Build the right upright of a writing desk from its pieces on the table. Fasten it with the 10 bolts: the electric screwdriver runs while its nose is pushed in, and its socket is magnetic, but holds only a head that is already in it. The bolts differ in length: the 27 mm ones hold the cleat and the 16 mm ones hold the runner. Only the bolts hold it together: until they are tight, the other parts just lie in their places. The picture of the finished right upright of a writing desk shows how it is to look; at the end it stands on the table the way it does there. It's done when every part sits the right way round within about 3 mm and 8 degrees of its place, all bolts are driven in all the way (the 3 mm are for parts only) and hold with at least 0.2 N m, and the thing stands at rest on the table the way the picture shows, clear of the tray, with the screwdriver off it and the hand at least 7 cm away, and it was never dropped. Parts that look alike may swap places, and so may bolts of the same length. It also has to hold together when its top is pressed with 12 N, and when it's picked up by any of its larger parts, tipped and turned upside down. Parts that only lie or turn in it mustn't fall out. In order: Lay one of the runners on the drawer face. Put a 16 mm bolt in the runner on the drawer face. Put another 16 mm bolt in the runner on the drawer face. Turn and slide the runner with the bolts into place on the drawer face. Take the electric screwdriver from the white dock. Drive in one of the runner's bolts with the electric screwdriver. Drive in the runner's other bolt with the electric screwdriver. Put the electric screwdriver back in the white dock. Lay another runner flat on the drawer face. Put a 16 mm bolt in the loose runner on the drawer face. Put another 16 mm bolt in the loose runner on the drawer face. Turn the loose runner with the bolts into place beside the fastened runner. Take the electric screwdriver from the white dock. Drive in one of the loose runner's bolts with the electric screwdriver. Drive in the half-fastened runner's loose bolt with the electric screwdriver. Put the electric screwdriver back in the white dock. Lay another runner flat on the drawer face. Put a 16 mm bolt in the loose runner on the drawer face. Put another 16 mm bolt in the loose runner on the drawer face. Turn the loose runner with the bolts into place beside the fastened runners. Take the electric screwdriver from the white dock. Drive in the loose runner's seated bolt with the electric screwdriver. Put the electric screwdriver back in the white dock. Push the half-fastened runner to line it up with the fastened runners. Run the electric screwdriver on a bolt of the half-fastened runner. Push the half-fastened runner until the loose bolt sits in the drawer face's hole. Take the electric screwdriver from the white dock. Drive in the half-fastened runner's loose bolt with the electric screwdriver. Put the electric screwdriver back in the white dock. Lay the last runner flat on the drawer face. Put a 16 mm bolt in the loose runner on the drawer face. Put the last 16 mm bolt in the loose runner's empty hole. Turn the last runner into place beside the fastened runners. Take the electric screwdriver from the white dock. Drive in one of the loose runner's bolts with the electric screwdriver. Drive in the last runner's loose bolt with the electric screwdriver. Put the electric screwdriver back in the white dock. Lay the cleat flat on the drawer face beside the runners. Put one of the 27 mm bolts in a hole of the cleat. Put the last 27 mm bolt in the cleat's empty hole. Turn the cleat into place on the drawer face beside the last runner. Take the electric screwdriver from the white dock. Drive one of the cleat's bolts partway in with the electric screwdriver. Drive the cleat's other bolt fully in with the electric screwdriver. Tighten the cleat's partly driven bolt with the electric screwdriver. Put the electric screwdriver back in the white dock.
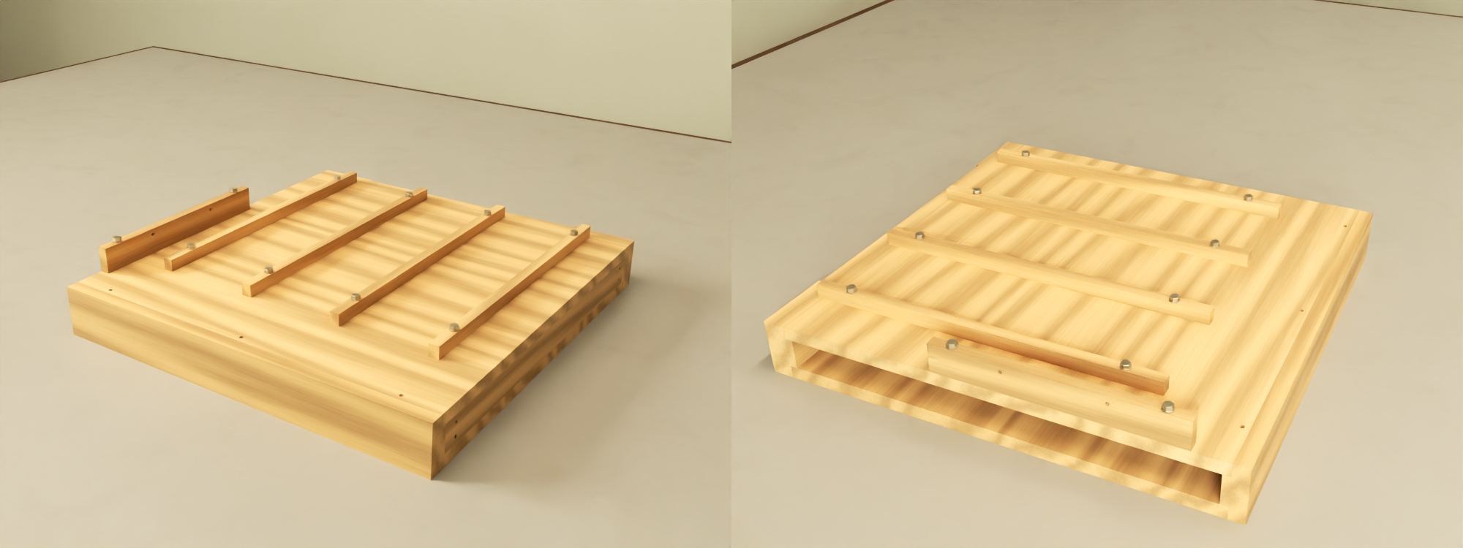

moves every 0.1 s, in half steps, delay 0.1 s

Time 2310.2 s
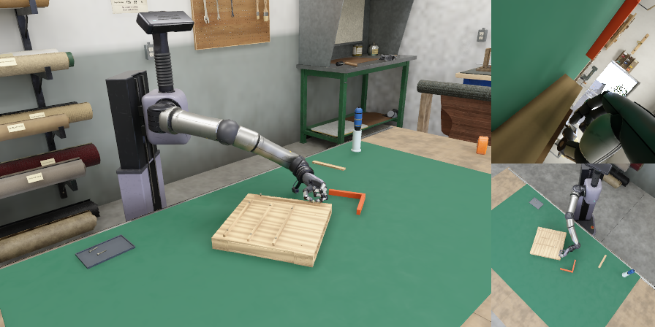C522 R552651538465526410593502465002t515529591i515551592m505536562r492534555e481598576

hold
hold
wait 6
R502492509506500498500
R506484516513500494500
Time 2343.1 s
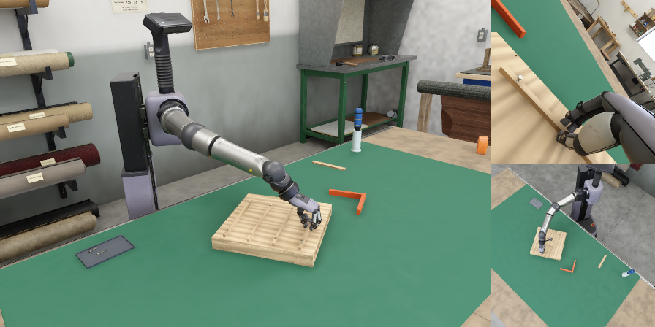C522 R543652502506600503593496465005t513528604i520546605m505545605r492534553e457591546

hold
hold
hold
hold
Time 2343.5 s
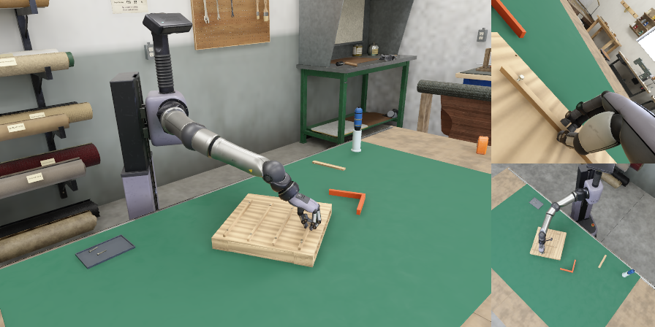C522 R543652502506600503593496465003t513529604i520546605m505545605r492534553e457591546

R499500503t500502500
Rm500499500
Ri500499500
Rm500499500
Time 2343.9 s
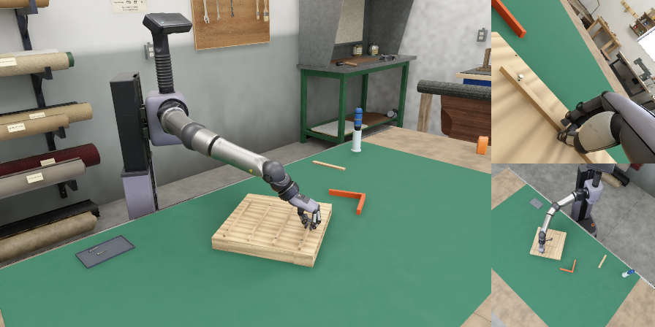C522 R543652502506600504593496465001t513531604i520545605m505544605r492534553e457591546

Ri500498500m500498500
Rt500501500
hold
Rt500502499
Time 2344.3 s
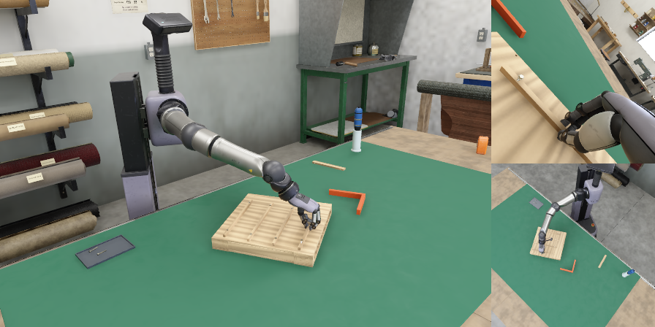C522 R543652502506600503593496465000t513531605i520544605m505543605r492534553e457591546

hold
Rm500498499
Ri500499500
Rt500502500
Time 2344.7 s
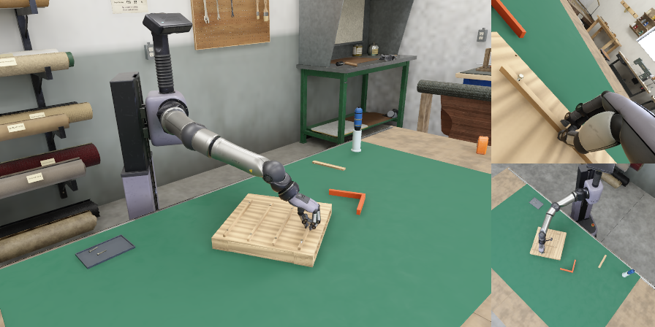C522 R543652502506600503593496465000t513531604i520544605m505542605r492534553e457591546

Rm500499500
hold
hold
hold
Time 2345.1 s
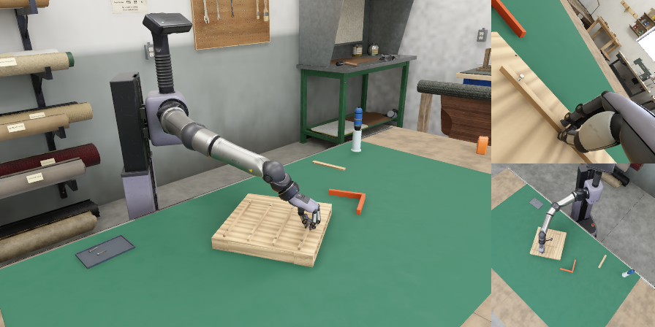C522 R543652502506600503593496465000t513532605i520544606m506542605r492534553e457591546

hold
hold
hold
hold
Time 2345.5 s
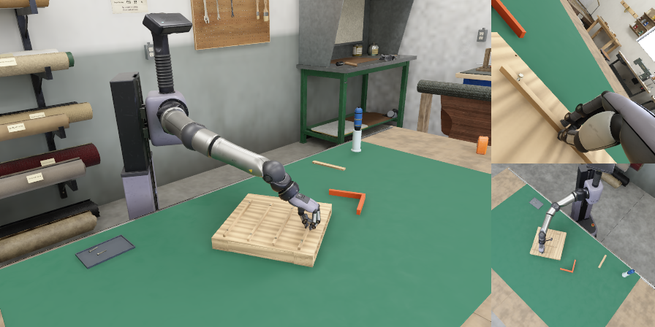C522 R543652502506600503593496465000t513532605i520544606m506542605r492534553e457591546

hold
hold
hold
hold
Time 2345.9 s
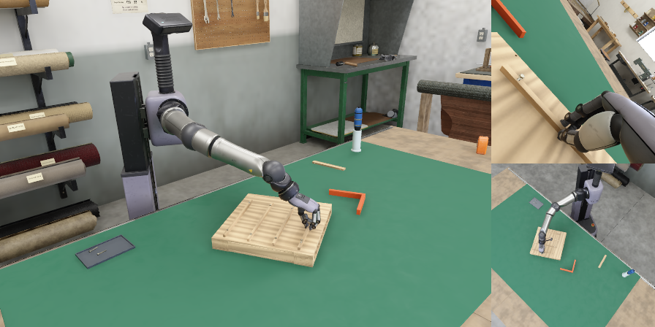C522 R543652502506600503593496465000t513531605i520544606m506542605r492534553e457591546

hold
hold
Ri500498499
hold
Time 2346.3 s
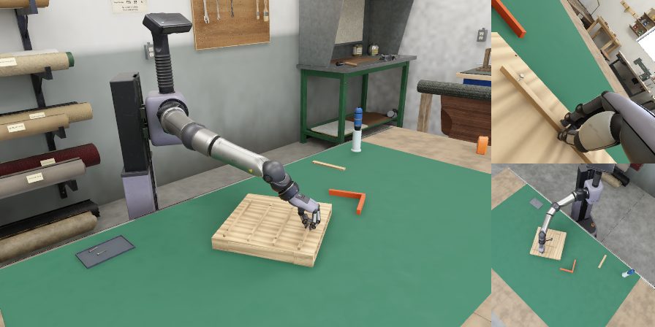C522 R543652502506600503593496465000t513531605i520544606m506542605r492534553e457591546

hold
hold
Rt501502499
hold
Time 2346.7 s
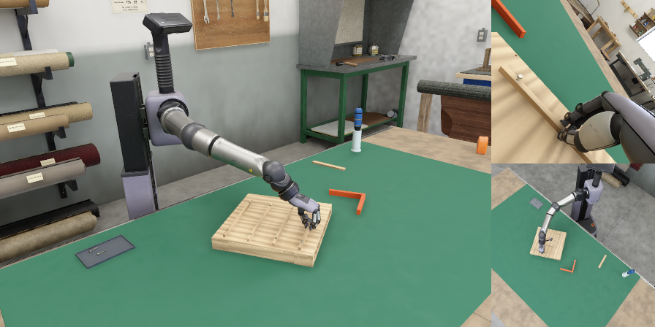C522 R543652502506600503593496465000t513531605i520543605m506542605r492534553e457591546

Ri499499500
hold
hold
Rt500502500
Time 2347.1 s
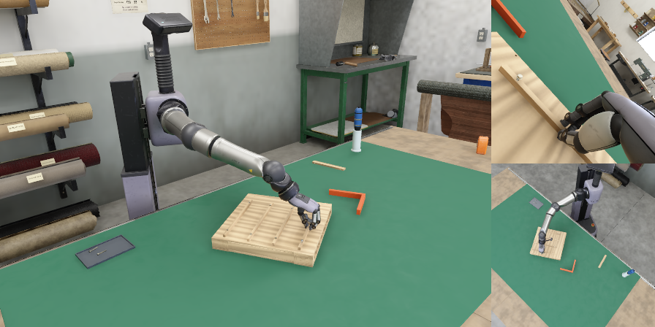C522 R543652502506600503593496465000t513531604i520543606m506542605r492534553e457591546

hold
hold
hold
hold
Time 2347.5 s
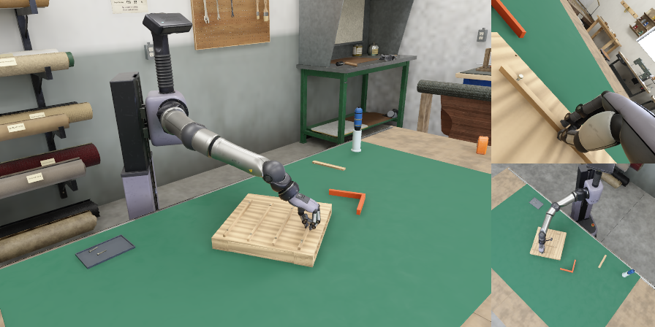C522 R543652502506600503593496465000t513531605i520543606m506542605r492534553e457591546

hold
hold
hold
hold
